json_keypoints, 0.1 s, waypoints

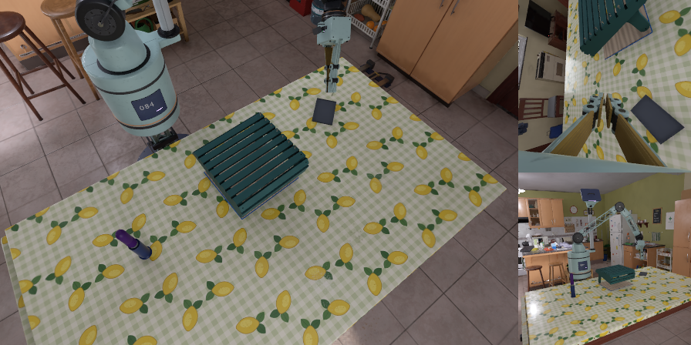R 532 621 224, 59 -38 -72, -71 19 -68, 6. Base. Camera 1074 -116 1050, -40 29 -87, 58 82 0
{"arm": {"points": [461.4, 665.7, 310.5, 541.0, 618.1, 233.2, 522.4, 623.0, 215.5]}, "base": [0.0, 0.0, 0.000]}

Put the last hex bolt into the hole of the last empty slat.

{"arm": {"points": [508.8, 626.5, 321.5, 568.2, 564.1, 236.9, 556.5, 580.7, 220.5]}, "base": [0.0, -0.3, 0.000]}
